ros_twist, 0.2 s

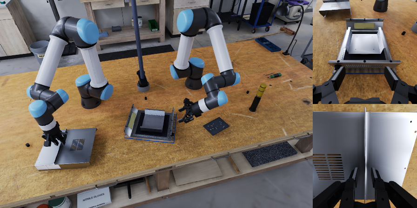R 468 -579 95, 0 0 -100, -18 -98 0, 30. L 472 146 120, -30 -73 -62, -92 38 1, 85. Camera 1235 -184 999, -71 17 -69, 25 97 -2

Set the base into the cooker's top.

right_twist: {linear: {x: 0.000, y: 0.001, z: -0.032}, angular: {x: 0.00, y: 0.00, z: 0.00}}
right_gripper: {position: 0.030}
left_twist: {linear: {x: 0.000, y: 0.000, z: 0.000}, angular: {x: 0.00, y: 0.00, z: 0.00}}
left_gripper: {position: 0.085}
